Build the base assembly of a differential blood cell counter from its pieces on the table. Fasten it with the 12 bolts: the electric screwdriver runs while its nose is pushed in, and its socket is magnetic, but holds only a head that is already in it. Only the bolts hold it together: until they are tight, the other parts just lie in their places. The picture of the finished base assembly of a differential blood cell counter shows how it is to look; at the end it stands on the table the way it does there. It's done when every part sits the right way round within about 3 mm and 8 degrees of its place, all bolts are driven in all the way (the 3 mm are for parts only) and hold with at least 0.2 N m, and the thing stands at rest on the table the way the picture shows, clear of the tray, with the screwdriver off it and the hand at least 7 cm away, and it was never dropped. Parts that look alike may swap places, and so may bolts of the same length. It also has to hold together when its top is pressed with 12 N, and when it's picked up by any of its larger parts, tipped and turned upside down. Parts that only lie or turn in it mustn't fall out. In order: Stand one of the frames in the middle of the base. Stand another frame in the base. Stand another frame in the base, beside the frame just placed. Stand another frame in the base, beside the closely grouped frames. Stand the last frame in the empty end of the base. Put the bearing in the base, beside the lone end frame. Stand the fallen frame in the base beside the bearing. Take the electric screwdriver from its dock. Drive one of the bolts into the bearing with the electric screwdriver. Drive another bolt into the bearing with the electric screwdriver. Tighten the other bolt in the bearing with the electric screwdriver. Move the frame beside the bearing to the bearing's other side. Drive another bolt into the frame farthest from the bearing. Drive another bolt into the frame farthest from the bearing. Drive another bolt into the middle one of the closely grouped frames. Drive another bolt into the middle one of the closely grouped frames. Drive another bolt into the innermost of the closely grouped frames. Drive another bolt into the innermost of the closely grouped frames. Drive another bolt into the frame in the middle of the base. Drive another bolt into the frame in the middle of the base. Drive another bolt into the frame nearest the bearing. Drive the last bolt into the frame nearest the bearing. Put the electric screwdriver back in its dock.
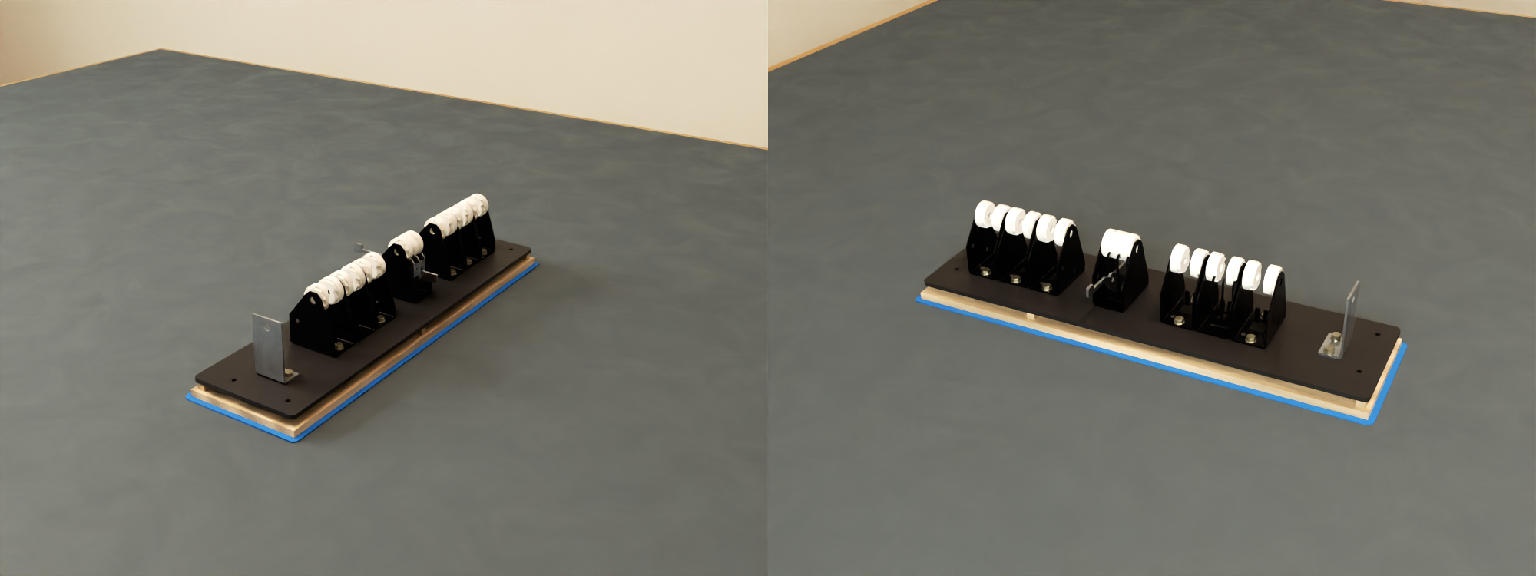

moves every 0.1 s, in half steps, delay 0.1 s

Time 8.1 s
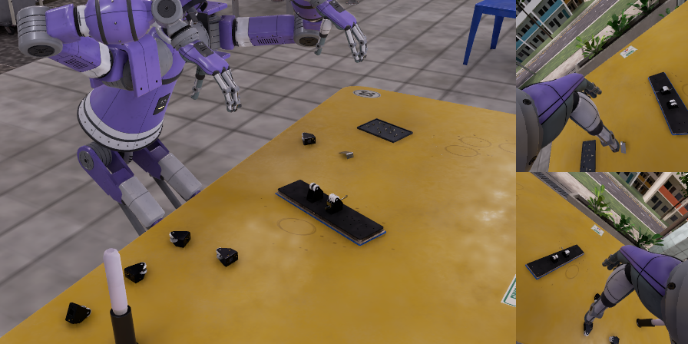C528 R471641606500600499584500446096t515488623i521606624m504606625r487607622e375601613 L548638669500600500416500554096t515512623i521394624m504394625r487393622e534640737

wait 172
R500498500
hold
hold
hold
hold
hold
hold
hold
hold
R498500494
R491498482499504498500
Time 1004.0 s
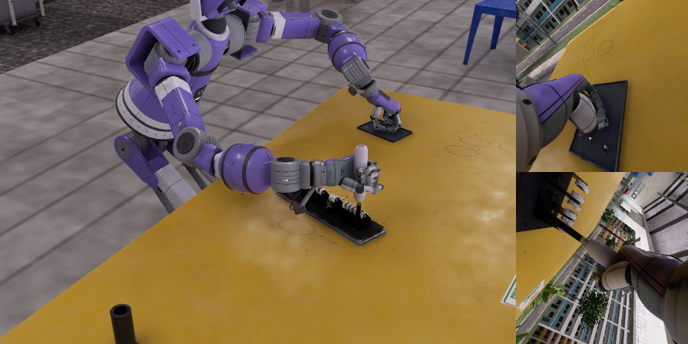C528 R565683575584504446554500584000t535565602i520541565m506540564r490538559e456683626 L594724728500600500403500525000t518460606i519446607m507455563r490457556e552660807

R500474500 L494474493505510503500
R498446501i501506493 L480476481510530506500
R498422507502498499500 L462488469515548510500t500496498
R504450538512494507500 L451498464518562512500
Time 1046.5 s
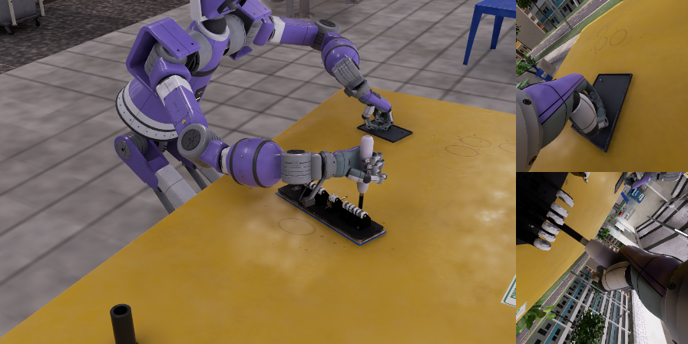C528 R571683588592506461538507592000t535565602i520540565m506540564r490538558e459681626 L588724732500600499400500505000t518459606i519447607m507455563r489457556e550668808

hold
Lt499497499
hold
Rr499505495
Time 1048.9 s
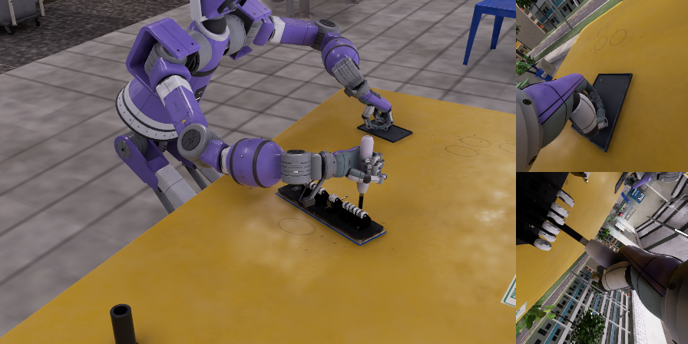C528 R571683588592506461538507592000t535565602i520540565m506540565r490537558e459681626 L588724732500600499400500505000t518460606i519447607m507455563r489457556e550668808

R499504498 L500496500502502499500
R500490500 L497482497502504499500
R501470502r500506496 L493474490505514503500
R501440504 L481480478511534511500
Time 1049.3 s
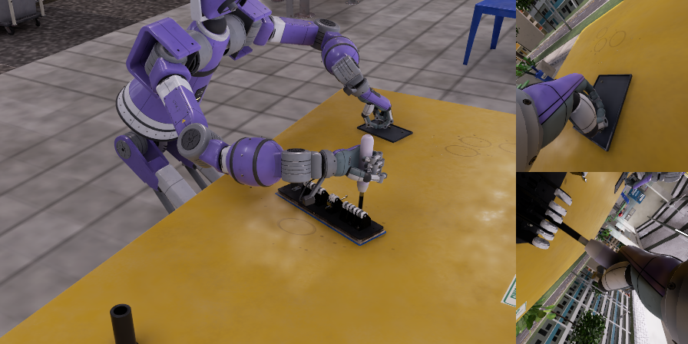C528 R571680588592506461539507592000t535565602i520540565m506540565r490538558e458681625 L587720731498600502401498512000t517460606i519447607m507455563r489457556e551667808

R502428516505498503500m499507494 L471490471517552516500
R506462544516496514500 L465496464517560518500
R509502570527494522500 L462500461517566518500
R510530580532494524500 L460500459515568517500e514492475
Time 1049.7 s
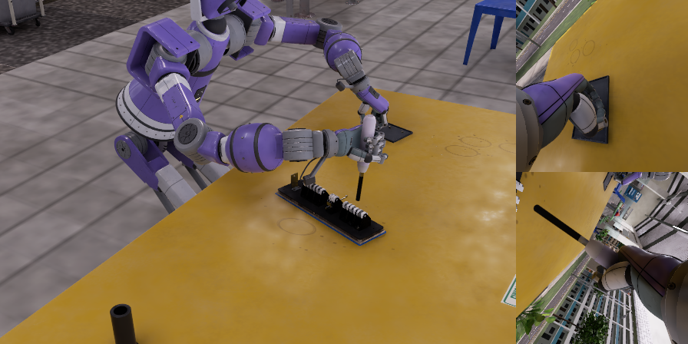C528 R572674598592519465536499593000t535565602i520540565m505539564r490538558e457676623 L579720724491598518416483552000t517460606i519447607m507455563r489457556e553666804

R510542580534494526500 L458498462512570513500
R512548580532494526500 L456498462510570512500
R512548582530494527500 L457500464507570510500
R515548583530496525500 L456500462502572508500
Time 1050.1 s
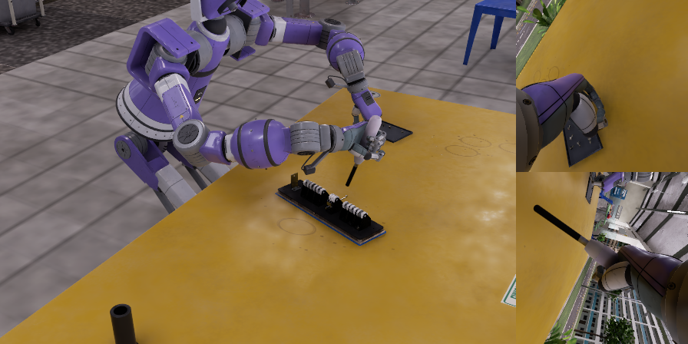C528 R575685615587542475534484593000t535565602i520540565m505539564r490538558e456678623 L570719716495596528452473584000t517460606i519447607m507455563r489457556e555665799

R514546581530496525500 L456500462498572507500
R512546580528498527500 L455500465495570505500e505498482
R511546578528498525500 L455500467492570502500
R512546580528498525500m500508495r499505495 L455498467490570501500
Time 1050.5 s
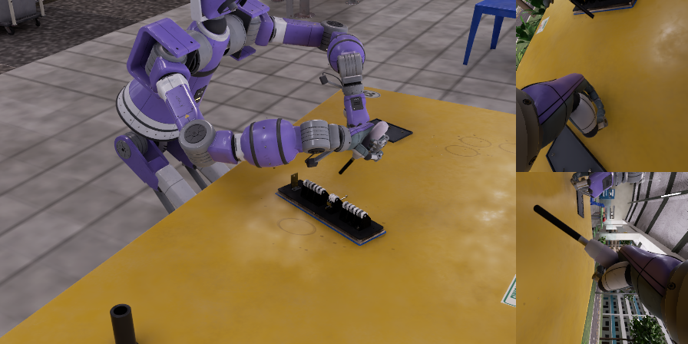C528 R577696632579560486537472589000t535565602i520540565m505539564r490538558e460679625 L562719709507597524500476597000t517460606i519447607m507455563r489457556e556665795

R511550578526500526500 L458500468485568500500
R512546582526500528500 L455500465481568497500
R510548580526500526500 L455500467478568496500
R510546580526502526500 L456500469476566494500
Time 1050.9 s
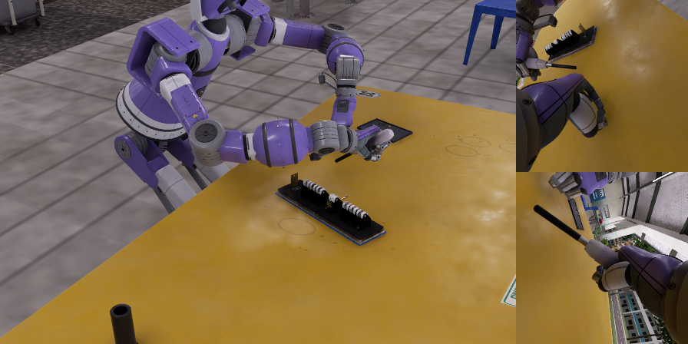C528 R579705647568573497542464583000t535565602i520540565m505540565r490537558e465680629 L554719702516598508540486590000t517460606i519447607m507455563r489457556e556668792

R509548578524502527500 L457500471473564493500
R508546573521502523500 L458500470471560492500e499512496
R500542560515502517500m501508494 L464504475473552493500
R491536542509500510500 L475512484482536495500t501496498
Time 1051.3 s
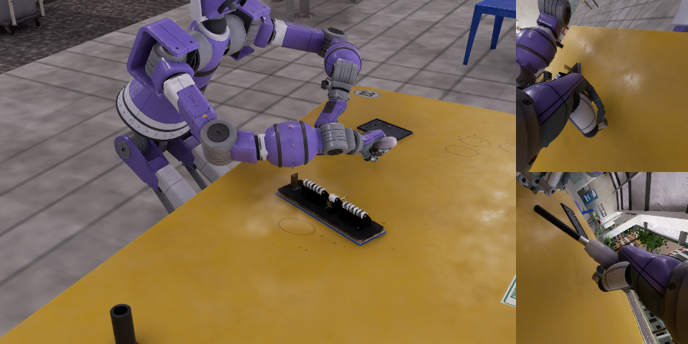C528 R580716663555583508550459576000t535565602i520540565m506540565r490537558e470683633 L545719694518596479576499565000t517460606i519447607m507455563r489457556e556671791

R486522523 L487516491491518498500
L495512497496506499500
R497502503
Lt500496498
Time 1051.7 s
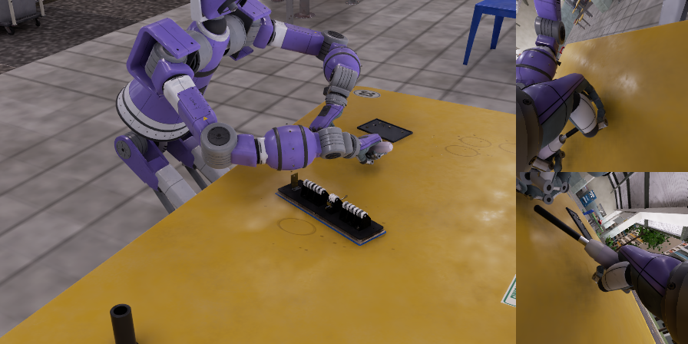C528 R578719665555583509550459576000t535565602i520540565m506540565r490537558e469685634 L544721694518595476579500561000t518460606i519447607m507455563r489457556e555673791

Rm499508495r500506496
hold
hold
Rr499506496
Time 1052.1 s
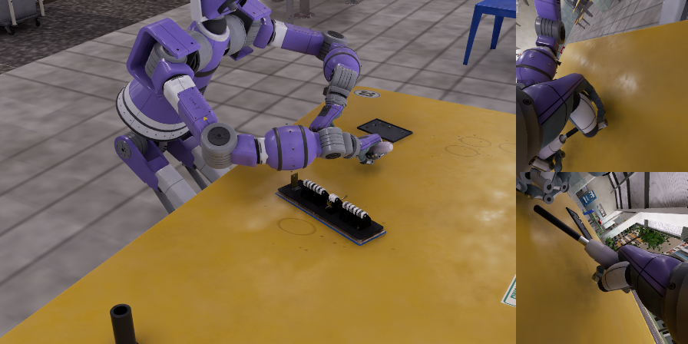C528 R578719666555583509550459576000t535565602i520540565m505540565r490538559e469685634 L544721694518595476579500561000t518460606i519447607m507455563r489457556e555673791

hold
L500506500i500504498
L500512500
Rm500507494 L500514500
L500510500
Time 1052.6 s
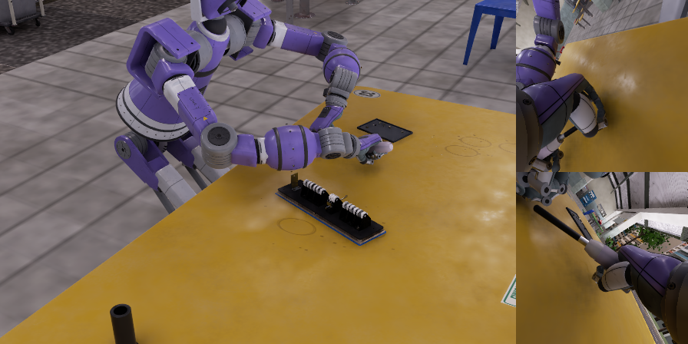C528 R578719666555583509550459576000t535565602i520540565m505540565r490538559e469685634 L544723694518595476579500561000t518460606i519447607m507455563r489457556e555674791

L500506500
hold
hold
Rr500506495
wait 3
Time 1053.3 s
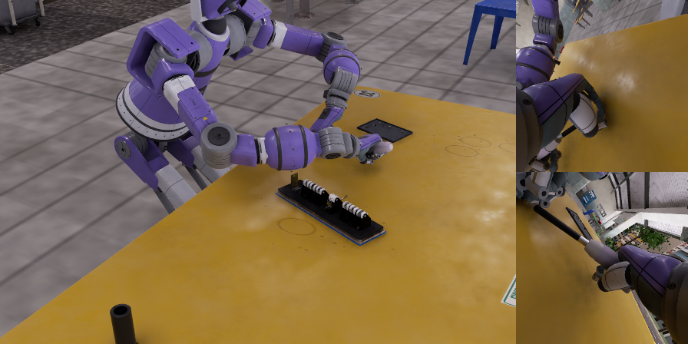C528 R578719666555583509550459576000t535565602i520540565m506540565r490538558e469685634 L544724694518595476579500561000t518460606i519447607m507455563r489457556e555674791

Rm501508494
hold
hold
hold
Ri500507494
Rm500508494
hold
Rm499508494
Rr499506495
Ri501506493
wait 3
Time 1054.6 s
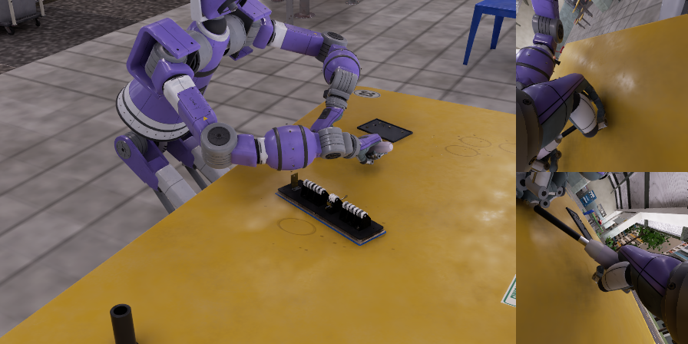C528 R578719666555583509550459576000t535565602i520540565m505540565r490538558e469685634 L544724694518595476579500561000t518460606i519447607m507455563r489457556e555674791

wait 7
Li501503499
hold
Rm501508495
hold
Li500504498
